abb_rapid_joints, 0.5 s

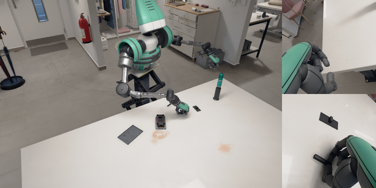R joints 34 42 -37 97 59 -58 -19, 521 -158 756, 0 0 -100, 67 74 -1, 0, tips 18 36 106, 19 55 108, 6 45 63, -10 43 56, -22 42 51. L joints -16 61 25 115 58 -63 12, 451 434 860, 0 0 -100, -100 0 0, 6, tips 18 -32 107, 18 -62 108, 6 -44 74, -10 -40 66, -22 -39 59. Torso joints 230. Base. Camera 1075 -1160 1738, -57 59 -58, 74 68 -4
T_ROB_R: MoveAbsJ [34.1,41.6,-37.5,96.9,59.0,-58.4,-18.5], vmax, fine, tool0;
T_ROB_R: g_MoveTo 0.0;
T_ROB_R: Set_thumb [17.6,35.7,105.7];
T_ROB_R: Set_index [19.3,55.1,107.7];
T_ROB_R: Set_middle [6.3,45.0,62.6];
T_ROB_R: Set_ring [-10.1,43.4,55.7];
T_ROB_R: Set_little [-22.0,42.0,50.8];
T_ROB_L: MoveAbsJ [-16.0,61.3,24.9,114.8,58.0,-62.8,12.1], vmax, fine, tool0;
T_ROB_L: g_MoveTo 6.0;
T_ROB_L: Set_thumb [17.9,-31.8,106.8];
T_ROB_L: Set_index [18.0,-61.9,107.9];
T_ROB_L: Set_middle [5.8,-43.6,73.6];
T_ROB_L: Set_ring [-9.8,-40.1,65.9];
T_ROB_L: Set_little [-21.6,-39.2,59.3];
Set_torso [229.8];
Set_base [0.0,0.0,0.0];

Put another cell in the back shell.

T_ROB_R: MoveAbsJ [35.6,47.0,-33.6,104.8,61.6,-64.1,-14.5], vmax, fine, tool0;
T_ROB_R: Set_thumb [18.6,41.1,103.3];
T_ROB_R: Set_index [20.0,49.6,105.1];
T_ROB_R: Set_middle [6.3,44.7,62.7];
T_ROB_R: Set_ring [-10.2,43.7,55.6];
T_ROB_R: Set_little [-21.7,42.0,50.8];
T_ROB_L: Set_index [17.3,-62.0,107.8];
T_ROB_L: Set_middle [5.7,-43.7,73.6];
T_ROB_L: Set_ring [-9.8,-40.4,65.7];
T_ROB_L: Set_little [-21.5,-39.3,59.3];
Set_base [0.0,0.2,0.0];
